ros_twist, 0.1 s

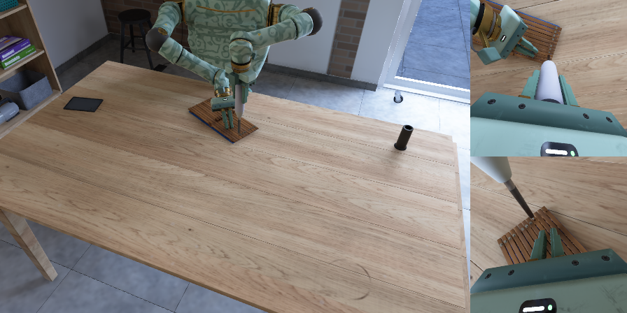R 533 82 30, 70 31 -64, 41 -91 0, 10. L 569 131 198, 0 -1 -100, 57 82 -1, 36. Base. Camera 1688 298 948, -72 -12 -68, -17 99 1

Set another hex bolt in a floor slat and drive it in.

right_twist: {linear: {x: 0.000, y: 0.000, z: 0.000}, angular: {x: 0.00, y: 0.00, z: 0.00}}
right_gripper: {position: 0.010}
left_twist: {linear: {x: 0.001, y: -0.005, z: -0.017}, angular: {x: 0.00, y: 0.00, z: 0.00}}
left_gripper: {position: 0.026}
cmd_vel: {linear: {x: 0.000, y: 0.000}, angular: {z: 0.00}}
